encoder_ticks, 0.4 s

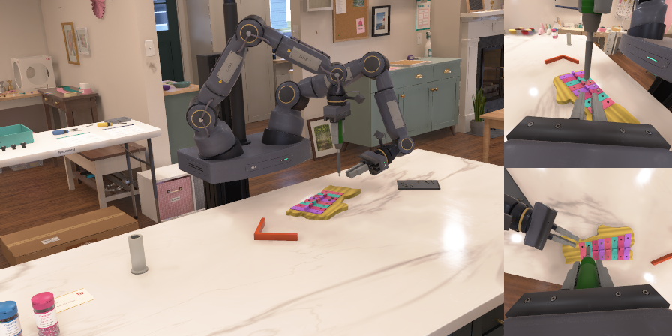R joints -52 51 -10 83 -8 61 28, 403 127 986, 0 0 -100, 35 -94 0, 29. L joints 27 60 -4 88 37 79 25, 410 177 852, -22 -93 -30, -97 23 -1, 12. Torso joints 540. Base. Camera 1759 -1112 1434, -80 52 -28, 56 83 -7
1459,2625,1939,2994,1962,2739,2372,29,2357,2733,2002,3052,2473,2949,2334,12,540,0,0,2048

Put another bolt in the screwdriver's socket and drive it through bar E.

1521,2597,1927,3070,1946,2674,2316,0,2224,2635,1901,3032,2253,2864,2338,12,540,0,0,2048
